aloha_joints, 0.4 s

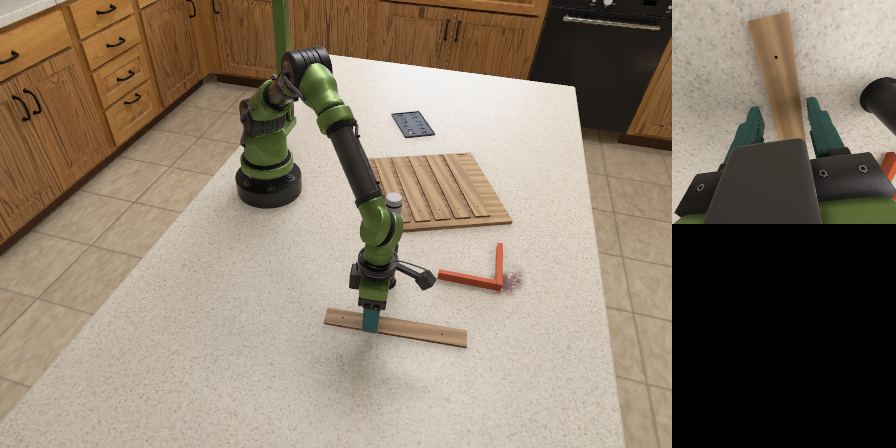R joints 43 45 -1 82 -16 63 113, 364 -348 35, -1 0 -100, -11 99 0, 51. Camera 465 -930 772, -22 72 -66, 95 30 1
[0.745, 0.787, -0.025, 1.423, -0.280, 1.094, 1.966, 0.55]

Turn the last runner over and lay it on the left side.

[0.679, 0.885, -0.033, 1.261, -0.286, 1.168, 2.004, 0.55]
